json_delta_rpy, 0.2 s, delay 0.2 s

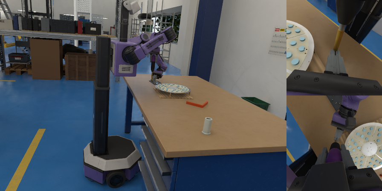R 358 115 261, 8 23 -97, 94 -35 0, 36. L 369 122 81, -67 -56 -48, -64 77 0, 1. Base. Camera -311 -1701 523, 30 91 -29, 95 -29 8

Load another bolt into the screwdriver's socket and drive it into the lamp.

{"right": {"position": {"x": -0.1, "y": 0.0, "z": 0.0}, "rotation": {"roll": 0.2, "pitch": -0.3, "yaw": 0.0}, "grip": 0.00}, "left": {"grip": 0.17}}
